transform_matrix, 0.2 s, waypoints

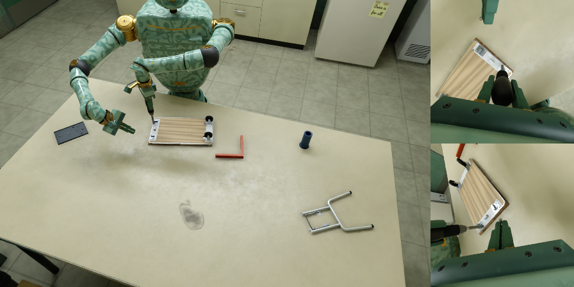R 549 -178 841, -17 64 -75, 78 -38 -49, 2. L 437 -104 908, 1 0 -100, -87 -50 -1, 34. Base. Camera 1477 246 1854, -65 -2 -76, -4 100 1
right matrix: 0.598 0.784 -0.167 0.549 0.672 -0.376 0.638 -0.178 0.437 -0.494 -0.752 0.841; gripper: 0.002
left matrix: 0.499 -0.867 0.006 0.437 -0.867 -0.499 0.003 -0.104 0.001 -0.007 -1.000 0.908; gripper: 0.034
base: 0.000 0.000 0.000

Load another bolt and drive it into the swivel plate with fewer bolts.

right matrix: 0.479 0.859 -0.179 0.551 0.702 -0.253 0.666 -0.157 0.527 -0.445 -0.724 0.840; gripper: 0.004
left matrix: 0.499 -0.866 0.004 0.437 -0.866 -0.499 -0.003 -0.105 0.005 -0.002 -1.000 0.904; gripper: 0.024
